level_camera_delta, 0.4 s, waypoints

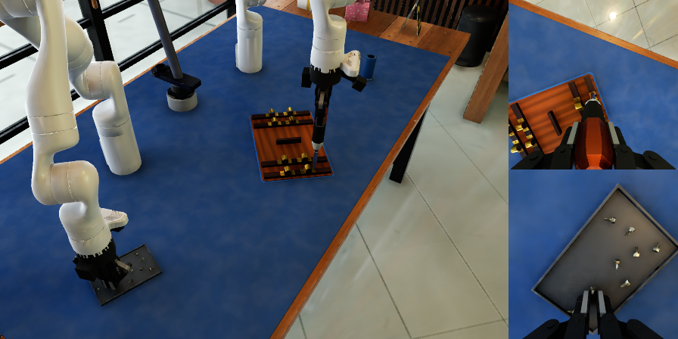R -321 827 504, 0 100 0, 97 0 -24, 8. L 170 645 868, 2 100 -2, -23 -1 -97, 30. Camera 1617, 0 70 72, 100 0 0

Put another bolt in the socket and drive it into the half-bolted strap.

R500503500499500500497 L500505500500500500470
